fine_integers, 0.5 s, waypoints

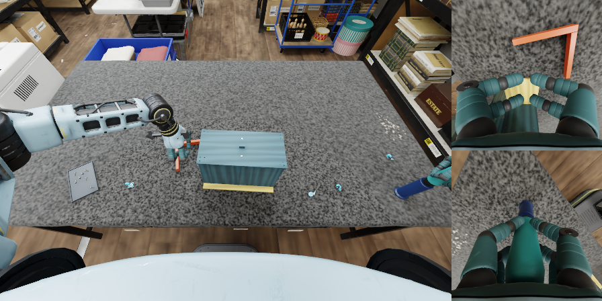R 348 -669 916, 0 1 -100, -71 70 0, 7, tips 22 -11 128, 19 12 129, -19 6 127, -19 -7 128. L 470 152 862, -1 -15 -99, 100 -5 -1, 8, tips 19 12 109, 19 -12 109, -19 -12 109, -19 12 109. Base. Head 0 58. Camera 122 -1 1435, 53 0 -85, 0 -100 0
34766,-66943,91593,-12100,28945,67,681,2167,-1070,12842,1857,1230,12889,-1857,584,12736,-1857,-731,12771,46971,15196,86179,22016,20920,-1717,787,1853,1191,10901,1857,-1215,10911,-1857,-1169,10943,-1857,1196,10938,0,0,0,11,10132

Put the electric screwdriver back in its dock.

34670,-66924,91293,-12116,28979,81,4562,1872,-3245,13152,1857,3207,13181,-1857,3430,13125,-1857,-3341,13155,46985,15162,86176,22021,20927,-1720,821,1854,1180,10930,1857,-1251,10913,-1857,-1179,10935,-1857,1206,10930,2,-8,-3,1,10126
